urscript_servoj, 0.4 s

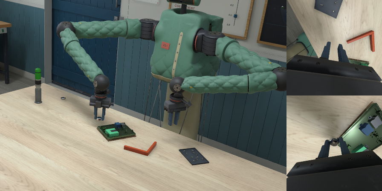R joints 89 39 -113 112 79 -68 50, 674 -119 59, 0 0 -100, -43 90 0, 31. L joints 81 66 -98 130 76 -80 -50, 562 289 130, 0 0 -100, 90 -44 0, 24. Torso joints 695. Base. Camera 2083 1067 898, -79 -51 -35, -57 82 9
servoj([1.5537, 0.6814, -1.9731, 1.9555, 1.3873, -1.1949, 0.8673]) # right
rq_move(182) # right
servoj([1.4137, 1.1501, -1.7155, 2.2774, 1.3257, -1.3922, -0.8692]) # left
rq_move(198) # left
set_torso([0.695])
set_base([0.000, 0.000, 0.0000])

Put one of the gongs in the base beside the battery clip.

servoj([1.5715, 0.5156, -1.9614, 1.9327, 1.4232, -1.2064, 0.6163]) # right
rq_move(191) # right
servoj([1.4052, 1.1516, -1.6966, 2.2806, 1.3305, -1.4030, -0.8698]) # left
set_torso([0.691])
set_base([0.000, 0.000, 0.0003])
